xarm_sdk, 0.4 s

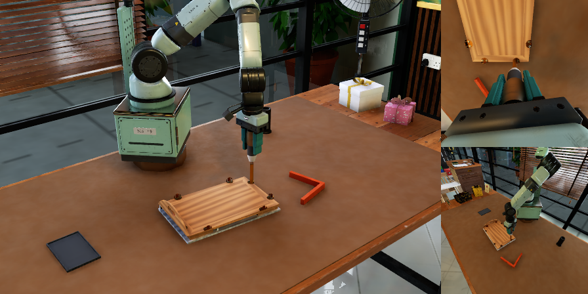R 355 -174 155, 0 1 -100, -76 65 0, 37. Camera 485 -1601 875, -14 88 -45, 99 15 -2
arm.set_servo_cartesian([355.0, -174.3, 154.8, 179.8, 0.4, -130.4])
arm.set_gripper_position(338)

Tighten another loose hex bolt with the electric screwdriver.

arm.set_servo_cartesian([354.7, -174.1, 172.6, 180.3, 0.3, -127.9])
arm.set_gripper_position(249)
